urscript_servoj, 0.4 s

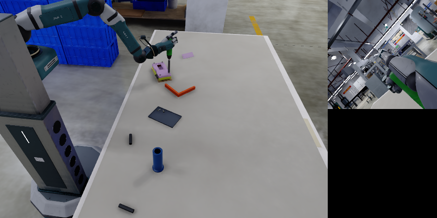R joints 57 74 79 -74 86, 497 -619 1010, 93 -35 11, -36 -92 17, 0, tips 67 94 79, 22 43 77, 5 41 74. Torso joints 710. Base. Camera -753 -730 1551, 74 10 -66, 13 -99 0
servoj([1.0028, 1.2843, 1.3848, -1.2870, 1.4935])
rq_move(255)
set_thumb([0.067, 0.094, 0.079])
set_index([0.022, 0.043, 0.077])
set_middle([0.005, 0.041, 0.074])
set_torso([0.710])
set_base([0.000, 0.000, 0.0000])

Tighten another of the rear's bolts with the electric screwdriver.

servoj([1.0127, 1.2926, 1.3879, -1.3200, 1.5421])
set_thumb([0.065, 0.095, 0.080])
set_index([0.022, 0.044, 0.071])
set_middle([0.005, 0.042, 0.067])
set_base([0.000, 0.000, -0.0001])
